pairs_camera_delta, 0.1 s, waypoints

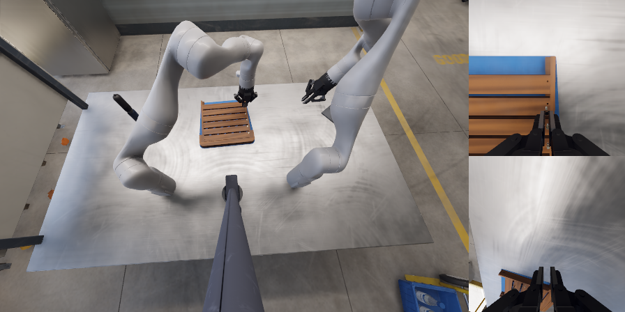R 376 -297 813, -41 36 84, 40 90 -19, 10. L 60 -300 889, 0 37 93, 99 -10 4, 5. Camera 800, 0 -36 -93

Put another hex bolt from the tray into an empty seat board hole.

R: position x=+109 y=-8 z=+48 rotation rx=+3.3 ry=+8.3 rz=-14.2 | L: position x=+0 y=+2 z=+3 rotation rx=+0.1 ry=+0.0 rz=+0.0 grip=-5
